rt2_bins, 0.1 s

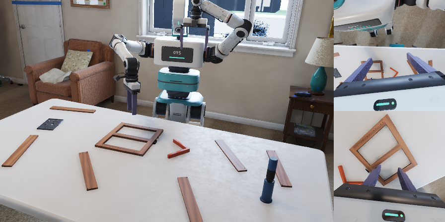R 582 -158 156, 0 0 -100, -78 -63 0, 62. L 281 118 462, 0 -1 -100, 0 100 -1, 128. Base. Camera 2025 334 767, -91 -19 -37, -21 98 3

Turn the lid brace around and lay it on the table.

0 132 129 125 128 128 103 132 128 128 128 128 128 128 0 128 128 128
